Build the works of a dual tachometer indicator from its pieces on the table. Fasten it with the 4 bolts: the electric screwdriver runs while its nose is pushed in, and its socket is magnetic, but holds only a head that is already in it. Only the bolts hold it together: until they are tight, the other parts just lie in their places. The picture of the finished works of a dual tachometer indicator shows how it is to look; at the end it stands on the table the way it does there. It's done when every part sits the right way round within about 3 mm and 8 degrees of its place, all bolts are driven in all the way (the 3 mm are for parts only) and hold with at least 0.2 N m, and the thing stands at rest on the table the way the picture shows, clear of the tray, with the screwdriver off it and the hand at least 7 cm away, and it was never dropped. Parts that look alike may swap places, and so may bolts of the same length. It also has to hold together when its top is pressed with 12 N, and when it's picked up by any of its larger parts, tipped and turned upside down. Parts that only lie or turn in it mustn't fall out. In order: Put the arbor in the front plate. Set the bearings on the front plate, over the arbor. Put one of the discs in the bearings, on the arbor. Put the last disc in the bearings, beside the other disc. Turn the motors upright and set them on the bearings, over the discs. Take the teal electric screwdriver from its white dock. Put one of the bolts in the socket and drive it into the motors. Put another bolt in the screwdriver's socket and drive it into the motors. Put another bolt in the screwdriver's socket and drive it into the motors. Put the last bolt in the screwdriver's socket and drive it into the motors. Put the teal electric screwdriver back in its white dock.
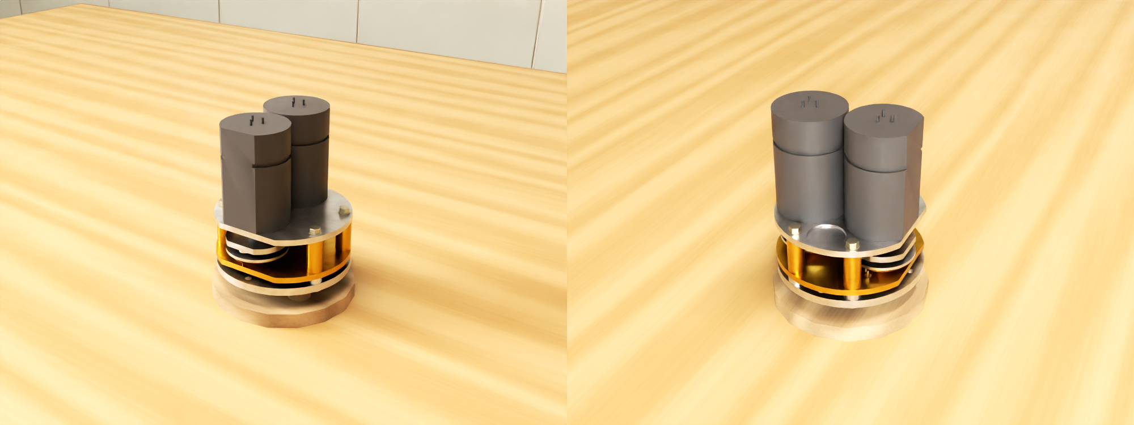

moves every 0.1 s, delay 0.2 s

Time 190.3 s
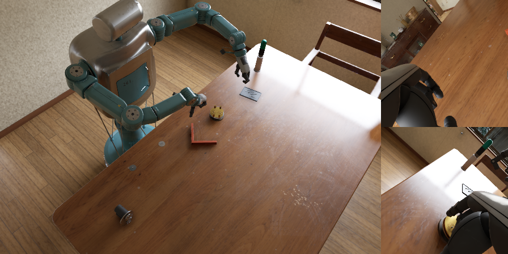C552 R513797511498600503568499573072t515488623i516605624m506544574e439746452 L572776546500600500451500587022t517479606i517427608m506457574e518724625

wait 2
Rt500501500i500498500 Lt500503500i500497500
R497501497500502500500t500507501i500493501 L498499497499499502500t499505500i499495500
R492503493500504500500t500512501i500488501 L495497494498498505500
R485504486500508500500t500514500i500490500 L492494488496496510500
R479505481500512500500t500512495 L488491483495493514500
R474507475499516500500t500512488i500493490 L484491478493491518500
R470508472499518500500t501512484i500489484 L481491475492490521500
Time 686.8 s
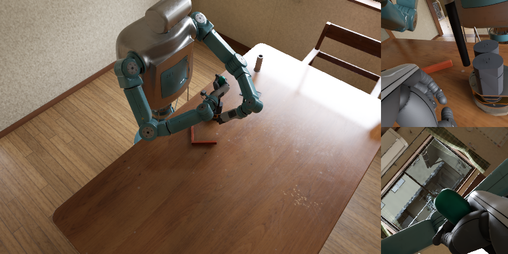C552 R537747525485487598599496515000t512551619i520536618m506540576e453780463 L548807498489594533595500532001t518465606i518441608m506456574e563758556

hold
hold
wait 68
L500498500
L500495500
L500489500
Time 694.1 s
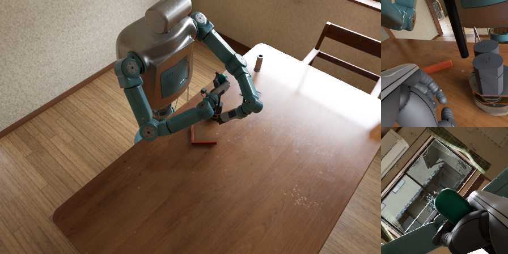C552 R537745525485487598599496515000t512551619i520536618m506540576e454780463 L548807498489594533595500532001t518465606i518441608m506456574e563758556

L500481500e508490502
L500473501e512484503
L498467503
L495464505
L494463506e510487506
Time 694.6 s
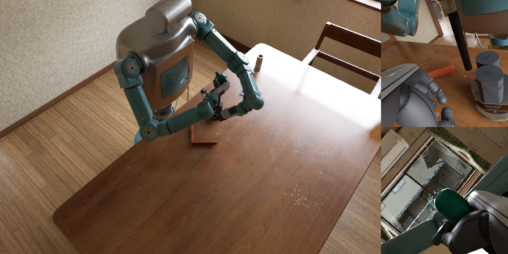C552 R537745525485487598599496515000t512551619i520536618m506540576e454780463 L548797498490594532595499532001t518465606i518441608m506456574e567752557

L493463506
L493464506
L492467507
L493470507
L495476506
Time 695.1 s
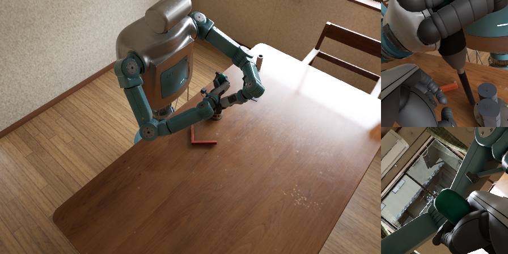C552 R537745525485487598599496515000t512551619i520536618m506540576e454780463 L544779501490594532595499532001t518465606i518441608m506456574e571747560

L495481504e505489502
L495485502
Rt507520489i503487491 L496489501
Li500499500
hold
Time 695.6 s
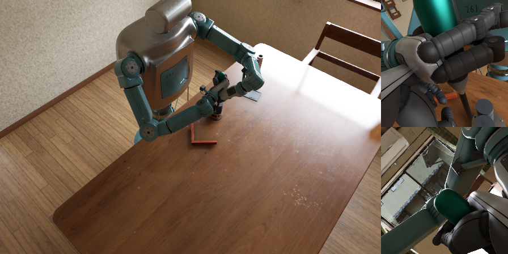C552 R536744527486491599599496514000t512551619i520536618m506540575e454778461 L542771504489593535594498534001t518465606i518441608m506456574e573743560

hold
hold
hold
hold
hold
hold
hold
hold
hold
hold
hold
Li500501500
hold
hold
hold
hold
hold
hold
Li499500500
hold
hold
Li499499500
hold
hold
hold
hold
hold
hold
hold
Li500501500
hold
hold
hold
hold
hold
hold
hold
Li500500499
hold
hold
hold
hold
hold
Li499499501
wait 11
Li500501500
hold
hold
hold
Li500500499
hold
hold
hold
hold
hold
hold
Li499499501
hold
hold
hold
hold
hold
hold
hold
hold
Li500501500
hold
hold
hold
Li500500499
hold
hold
hold
hold
hold
hold
hold
Li500499501
hold
L498494499
L499496498
L500499497
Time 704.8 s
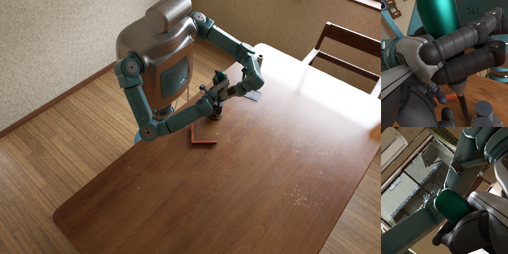C552 R537744526487492599599496513000t510551618i520535617m506540575e454778460 L542771504489593536594498534002t518465606i518440608m506456574e573743560

L501502497
L502505496i499500500
L503508495
L504511495
L506513495
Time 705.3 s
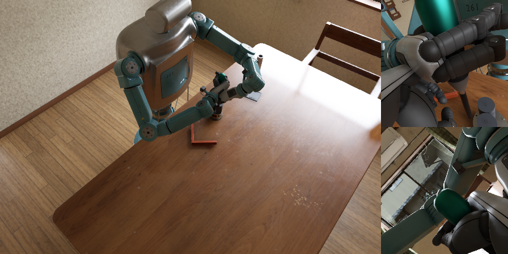C552 R537745525486489598599496514000t510551618i520535617m506540575e454779462 L543773502489593534594499533002t518465606i518440608m506456574e572744559

L508515495
L510515495i500501500
L512516497
L515516499499498499500
L520514505499495499500
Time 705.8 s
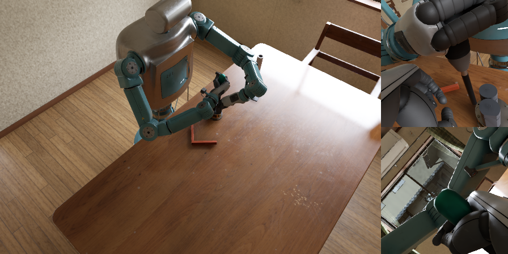C552 R537745525485487598599496515000t510551618i520535617m506540575e454780463 L547780500489594533595500532002t517465606i518441608m506456574e571745558

L523511511498492499500
L525508518497489498500e515504531
L526507522497486497500
L526505525497484497500
L523505526497484498500
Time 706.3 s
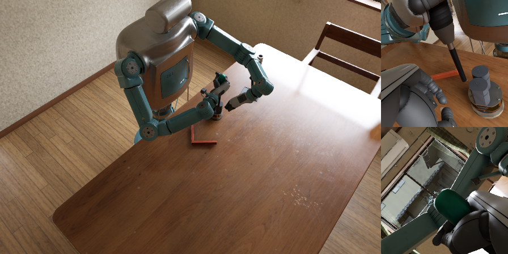C552 R537745525485487598599496515000t510551618i520535617m506540575e454780463 L560786506487595527588498547002t517465606i518441608m506456574e576748570

L519505525497483498500
L515505525497483497500
L512504525496482497500
L511503525496483497500
L509503523497484498500e500496542
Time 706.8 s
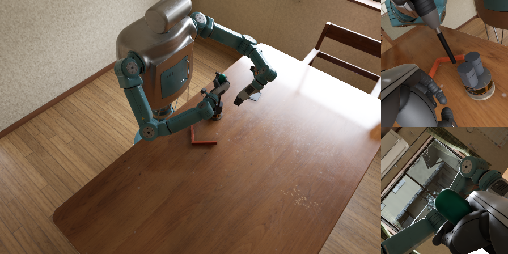C552 R537745525485487598599496515000t510551618i520535617m506540575e454780463 L569789519485597517570498572002t517465606i518441608m506456574e579751594

L508502519498487498500
L506502513498490499500
L503501509498494499500
L501501505499497500500
hold
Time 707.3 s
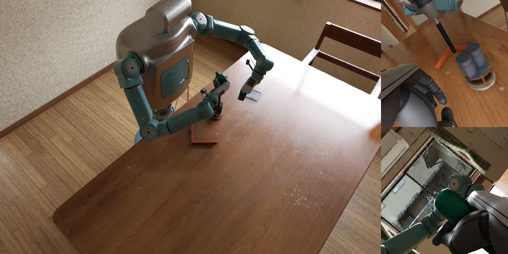C552 R537745525485487598599496515000t510551618i520535617m506540575e454780463 L573790527486599509553500585002t517465606i518441608m506456574e579749610

hold
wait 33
L500498500
L500495501
L500492501
L500489501
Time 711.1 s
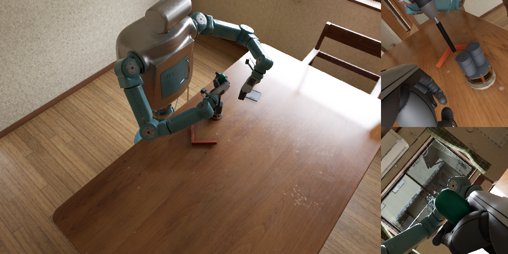C552 R537745525485487598599496515000t510551618i520535617m506540575e454780463 L573790527485599509552500585002t517465606i518441608m506456574e579749611

L499488500
L500489500
L500493500
hold
L500499500
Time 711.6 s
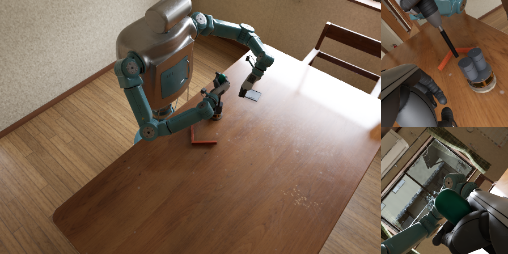C552 R537745525485487598599496515000t510551618i520535617m506540575e454780463 L573785528485599509552500585002t517465606i518441608m506456574e579747611

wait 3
B500501500
B499507500
B497517500
B494528501
B492539501
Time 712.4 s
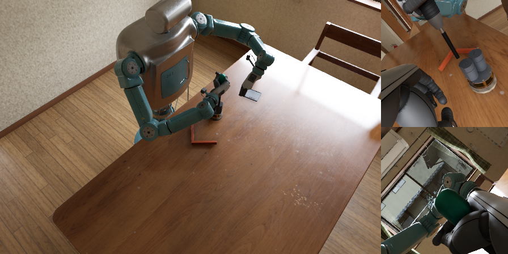C552 R538745526485486598599496515000t510551618i520535617m506540575e455780466 L573784529486599509552500585002t517465606i518441608m506456574e581747614

B491548501
B490556501
B488561501
B487563501
B488564501
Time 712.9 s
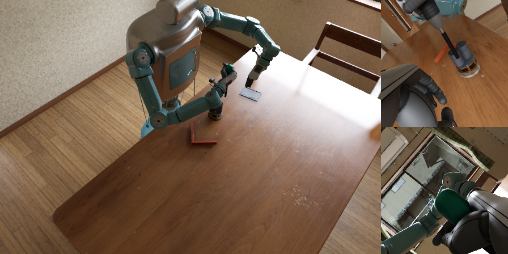C552 R551745549485487598599496515000t510551618i520535617m506540575e470780489 L587784551485599509552500586002t517465606i518441608m506456574e595747638

B488563501
B489560500
B489555501
B491548501
B492539501
